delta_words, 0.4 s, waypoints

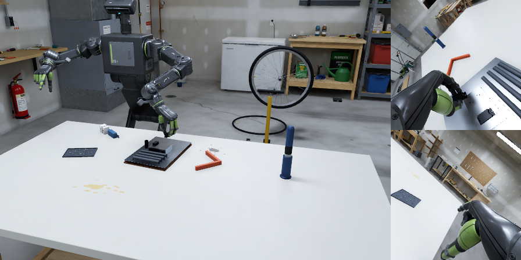R -795 458 1782, -1 94 -34, -3 -34 -94, 72, tips 15 -12 123, 15 106 123, 6 43 75, -10 40 66, -21 39 59. L -129 614 1543, 2 100 0, -88 2 47, 12, tips 15 -31 124, 24 -58 125, 6 -59 125, -11 -43 56, -22 -42 51. Base. Camera 1476, 0 36 93, 100 0 0

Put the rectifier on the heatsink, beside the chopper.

R right 0 tipaway 0 open 1t500500500i500501500m500500500r500500500l500500499 L left 9 down 19 near 16 ccw 11 close 12t501491497i499505499m500504498r500500500l500500500 B500500500
